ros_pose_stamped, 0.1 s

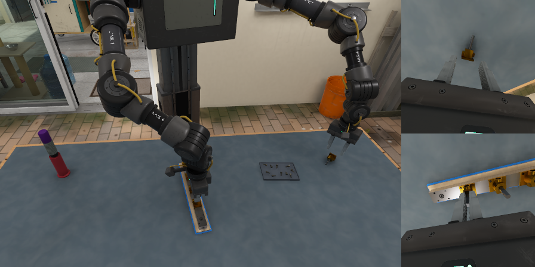R 525 -140 64, 0 0 -100, -99 13 0, 7. L 515 496 70, 0 0 -100, -92 -40 0, 46. Camera 1005 -326 777, -71 29 -64, 37 93 1
right_pose: {position: {x: 0.5246, y: -0.1401, z: 0.0643}, orientation: {x: 0.658, y: -0.753, z: -0.001, w: 0.000}}
right_gripper: {position: 0.0069}
left_pose: {position: {x: 0.5151, y: 0.4956, z: 0.0698}, orientation: {x: -0.837, y: 0.546, z: 0.000, w: 0.002}}
left_gripper: {position: 0.0456}

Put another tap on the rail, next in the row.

right_pose: {position: {x: 0.5253, y: -0.1411, z: 0.0622}, orientation: {x: 0.657, y: -0.754, z: -0.002, w: 0.000}}
right_gripper: {position: 0.0000}
left_pose: {position: {x: 0.5155, y: 0.4955, z: 0.0694}, orientation: {x: -0.838, y: 0.546, z: 0.001, w: 0.001}}
